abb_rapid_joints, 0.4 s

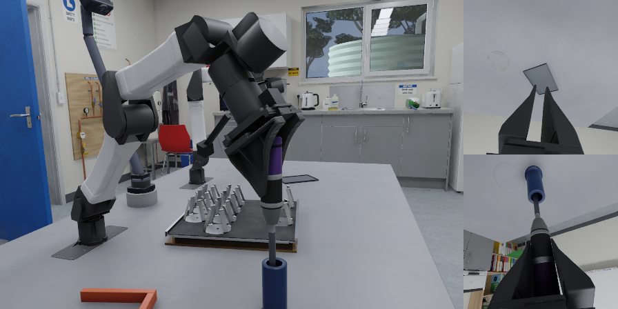R joints -18 41 31 74 90 0, 545 -453 210, 54 -17 -83, 29 96 0, 33. L joints -26 -3 91 79 84 -25, 298 415 187, 24 0 -97, 0 100 0, 15. Camera 672 -941 344, -34 93 -16, 94 34 -3
T_ROB_R: MoveAbsJ [-17.5,40.9,31.2,73.7,89.7,-0.3], vmax, fine, tool0;
T_ROB_R: g_MoveTo 32.8;
T_ROB_L: MoveAbsJ [-25.5,-2.9,91.4,78.9,84.3,-24.9], vmax, fine, tool0;
T_ROB_L: g_MoveTo 15.5;

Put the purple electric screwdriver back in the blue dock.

T_ROB_R: MoveAbsJ [-17.4,35.7,48.5,63.2,89.8,0.0], vmax, fine, tool0;
T_ROB_R: g_MoveTo 22.8;
